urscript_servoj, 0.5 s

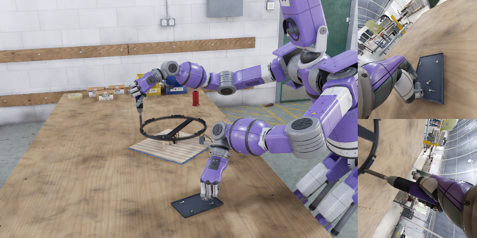R joints 95 34 -34 65 61 -44 -88, 797 -277 261, 86 -31 -40, 32 95 -5, 0, tips 66 96 79, 21 39 86, 5 32 74, -11 25 56. L joints 99 44 -88 101 39 -97 115, 548 241 21, 0 1 -100, -56 -83 0, 4, tips 18 -33 106, 18 -60 108, 6 -44 74, -10 -41 66. Torso joints 360. Base. Camera 765 1236 646, -12 -94 -32, -99 14 -4
servoj([1.6551, 0.5873, -0.5985, 1.1391, 1.0572, -0.7668, -1.5325]) # right
rq_move(255) # right
set_thumb([0.066, 0.096, 0.079]) # right
set_index([0.021, 0.039, 0.086]) # right
set_middle([0.005, 0.032, 0.074]) # right
set_ring([-0.011, 0.025, 0.056]) # right
servoj([1.7364, 0.7676, -1.5294, 1.7654, 0.6735, -1.6938, 2.0109]) # left
rq_move(245) # left
set_thumb([0.018, -0.033, 0.106]) # left
set_index([0.018, -0.060, 0.108]) # left
set_middle([0.006, -0.044, 0.074]) # left
set_ring([-0.010, -0.041, 0.066]) # left
set_torso([0.360])
set_base([0.000, 0.000, 0.0000])

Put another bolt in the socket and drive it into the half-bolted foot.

servoj([1.6555, 0.5900, -0.5971, 1.1481, 1.0545, -0.7697, -1.5261]) # right
set_thumb([0.064, 0.096, 0.080]) # right
set_index([0.021, 0.039, 0.079]) # right
set_middle([0.006, 0.034, 0.066]) # right
set_ring([-0.011, 0.029, 0.051]) # right
servoj([1.7361, 0.7685, -1.5295, 1.7664, 0.6731, -1.6936, 2.0115]) # left
rq_move(244) # left
set_thumb([0.018, -0.032, 0.106]) # left
set_index([0.018, -0.061, 0.108]) # left
set_middle([0.007, -0.043, 0.074]) # left
set_base([0.000, 0.000, 0.0001])
